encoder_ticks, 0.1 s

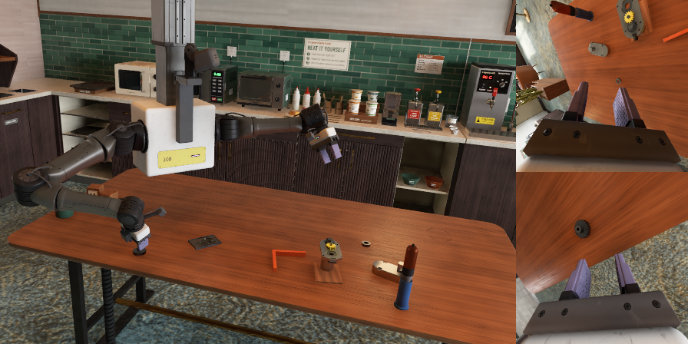R joints 59 67 -78 123 -81 84 -53, 326 -271 119, -42 25 -87, 89 32 -33, 41. L joints 99 70 -79 114 71 -88 -33, 527 402 398, 56 15 -82, -79 -21 -58, 43. Torso joints 312. Base. Camera 1663 -708 867, -78 54 -33, 55 83 6
2715,2806,1161,3448,1131,3009,1445,41,3174,2848,1152,3347,2855,1046,1672,43,312,0,0,2048

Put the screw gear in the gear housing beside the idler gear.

2690,2806,1158,3484,1151,3016,1320,37,3174,2848,1152,3347,2855,1046,1672,43,312,0,0,2048
